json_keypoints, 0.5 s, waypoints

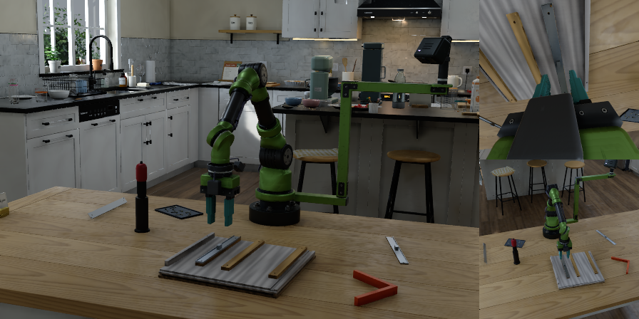R 433 -36 869, 0 0 -100, -9 -100 0, 40. Camera 1947 514 1327, -93 -31 -18, -31 95 2
{"arm": {"points": [433.8, -36.1, 989.3, 435.9, -6.1, 869.4, 430.6, -65.7, 869.3]}}

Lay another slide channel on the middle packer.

{"arm": {"points": [471.3, -149.7, 1005.4, 488.3, -124.9, 885.4, 453.3, -173.5, 885.4]}}
